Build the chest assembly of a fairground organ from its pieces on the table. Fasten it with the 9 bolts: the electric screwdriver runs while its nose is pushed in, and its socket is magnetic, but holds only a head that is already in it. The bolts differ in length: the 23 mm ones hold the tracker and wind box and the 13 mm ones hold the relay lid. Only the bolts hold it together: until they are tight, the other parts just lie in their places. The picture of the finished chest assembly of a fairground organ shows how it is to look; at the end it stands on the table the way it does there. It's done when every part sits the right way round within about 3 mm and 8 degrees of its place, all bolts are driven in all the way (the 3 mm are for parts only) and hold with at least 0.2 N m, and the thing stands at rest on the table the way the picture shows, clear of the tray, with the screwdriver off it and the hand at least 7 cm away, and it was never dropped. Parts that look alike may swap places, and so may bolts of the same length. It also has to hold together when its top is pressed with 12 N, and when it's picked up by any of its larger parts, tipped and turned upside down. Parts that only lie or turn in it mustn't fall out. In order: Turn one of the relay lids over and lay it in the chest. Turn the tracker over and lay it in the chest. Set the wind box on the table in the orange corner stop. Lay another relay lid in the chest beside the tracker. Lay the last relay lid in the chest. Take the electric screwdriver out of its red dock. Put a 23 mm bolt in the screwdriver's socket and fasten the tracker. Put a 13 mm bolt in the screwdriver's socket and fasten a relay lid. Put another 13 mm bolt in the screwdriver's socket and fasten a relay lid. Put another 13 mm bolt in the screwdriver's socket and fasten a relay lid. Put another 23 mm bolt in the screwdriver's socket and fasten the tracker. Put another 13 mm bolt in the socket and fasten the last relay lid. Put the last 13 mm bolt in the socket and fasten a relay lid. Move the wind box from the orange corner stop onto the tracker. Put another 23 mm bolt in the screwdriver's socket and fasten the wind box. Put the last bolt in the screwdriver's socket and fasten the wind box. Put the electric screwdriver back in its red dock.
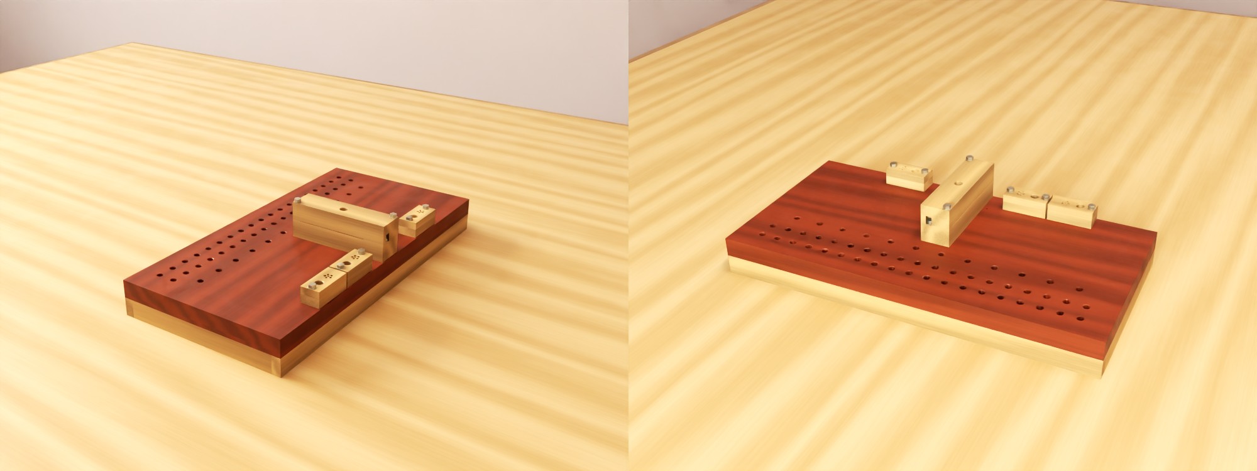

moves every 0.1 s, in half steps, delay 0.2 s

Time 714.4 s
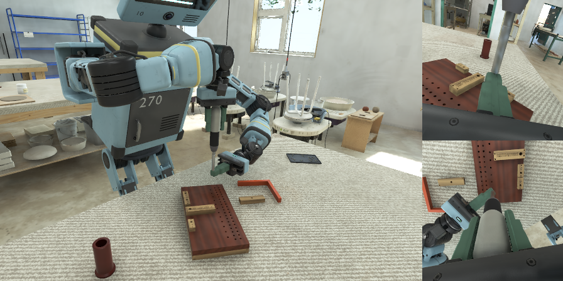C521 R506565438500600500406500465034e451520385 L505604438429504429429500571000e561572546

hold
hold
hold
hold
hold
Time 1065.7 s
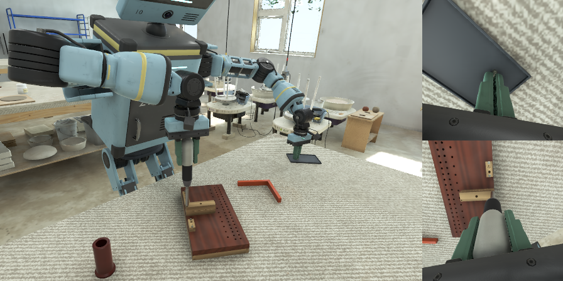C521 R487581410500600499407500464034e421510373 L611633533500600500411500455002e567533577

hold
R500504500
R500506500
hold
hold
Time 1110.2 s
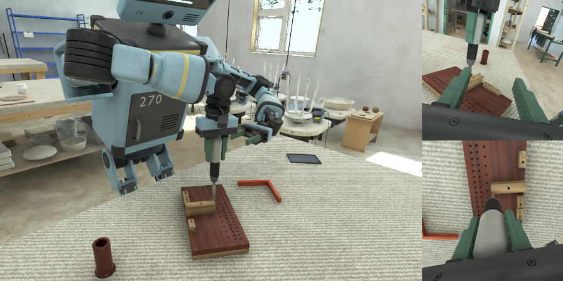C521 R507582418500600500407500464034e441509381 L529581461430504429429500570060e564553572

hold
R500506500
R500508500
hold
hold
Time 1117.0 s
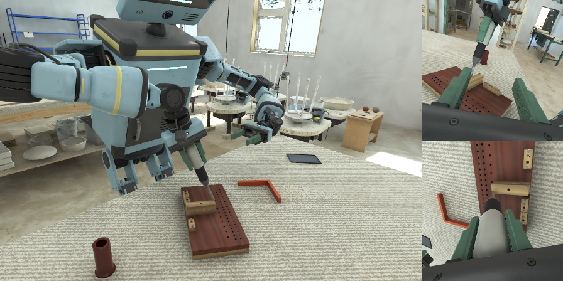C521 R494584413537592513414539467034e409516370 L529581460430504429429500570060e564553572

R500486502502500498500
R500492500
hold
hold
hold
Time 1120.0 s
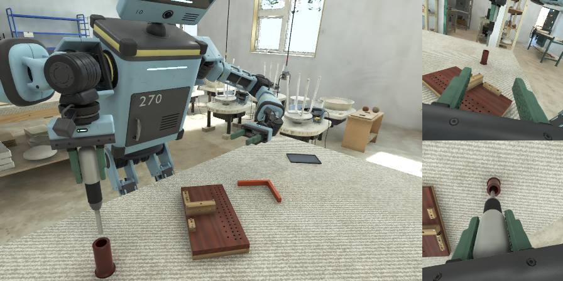C521 R440570365501600500407501464034e363518380 L529581460430504429429500570060e565552571

hold
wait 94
R500506502
R500518502
R498534502
R498550502
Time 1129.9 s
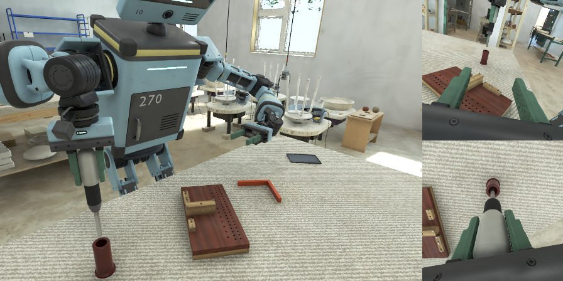C521 R440572365501600500407501464034e363518380 L529581460430504429429500570060e565552571

R498560502
R500560502
R500552502e507504496
R500540502
R500528500
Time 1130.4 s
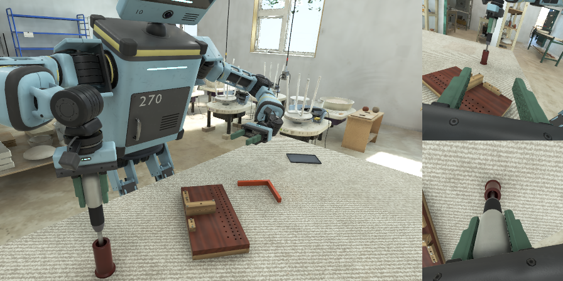C521 R439586365501600500407501464034e363521379 L529581460430504429429500570060e565552571

R498522500
R500514500
R500512500
R500512500
R500512500
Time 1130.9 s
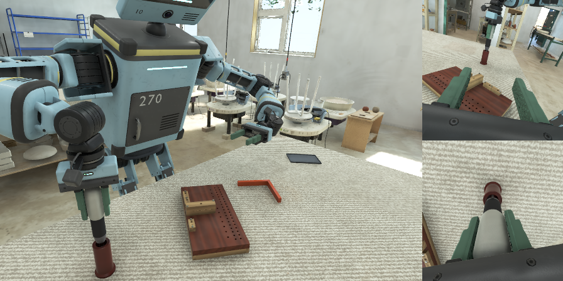C521 R439593365501600500407501464034e364522379 L529581460430504429429500570060e565552571

R500510500
R500508500
hold
hold
hold
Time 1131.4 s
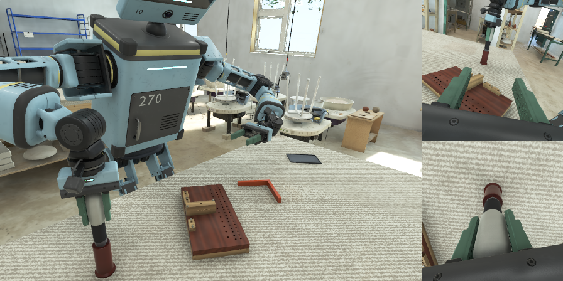C521 R439596365501600500407501464034e365523378 L529581460430504429429500570060e565552571

hold
hold
R500500500500500502525
hold
hold
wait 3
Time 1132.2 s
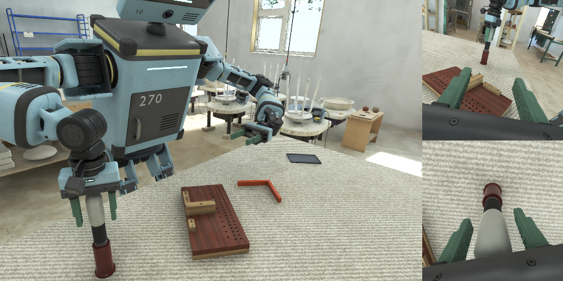C521 R439596365500600500407500464059e365523378 L529581460430504429429500570060e565552571

hold
R500496500
R500490500
R498478500
R498468500
R500456500
R502450500
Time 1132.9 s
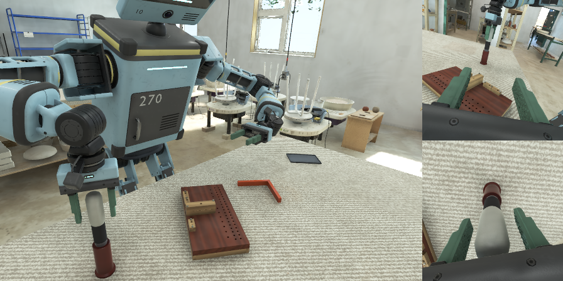C521 R439593365500600500407500464059e365522378 L529581460430504429429500570060e565552571

R502448500
R500448500
R500452500
R500458498
R500468498
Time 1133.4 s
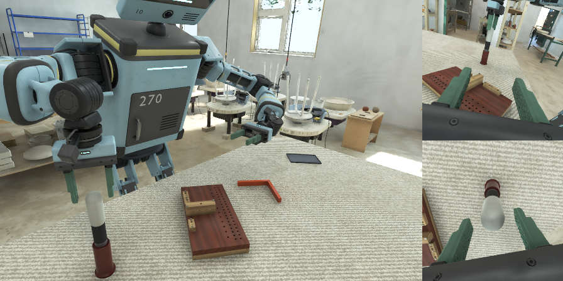C521 R439579365500600500407500464059e363520379 L529581460430504429429500570060e565552571

R500480500
R500488502
hold
hold
hold
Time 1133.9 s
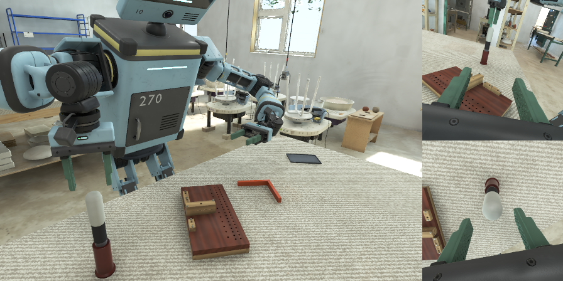C521 R439573365500600500407500464059e363519379 L529581460430504429429500570060e565552571

hold
hold
hold
hold
hold
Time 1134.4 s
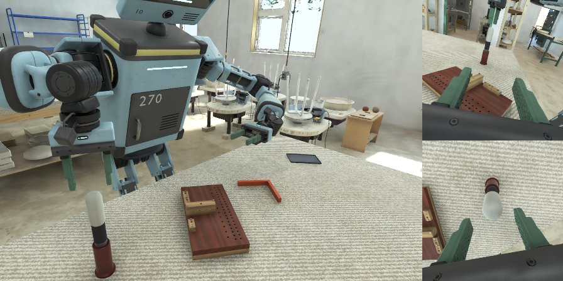C521 R439573365500600500407500464059e363519379 L529581460430504429429500570060e565552571

hold
hold
hold
hold
hold
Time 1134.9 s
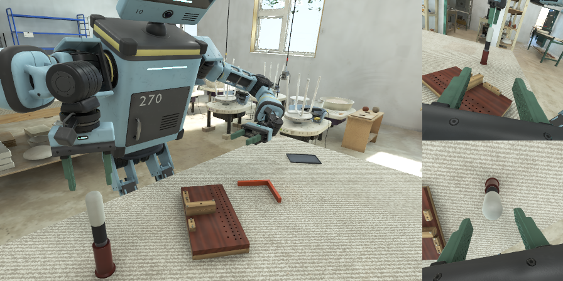C521 R439573365500600500407500464059e363519379 L529581460430504429429500570060e565552571

done
